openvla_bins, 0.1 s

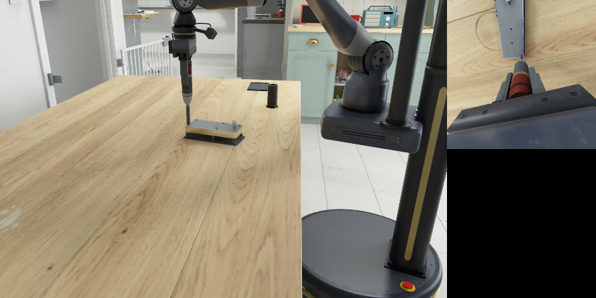R -110 -206 1148, 0 92 39, -12 39 -91, 31. Base. Camera 429, 0 -93 -38

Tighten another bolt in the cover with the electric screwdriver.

128 128 128 128 128 128 0 128 128 128
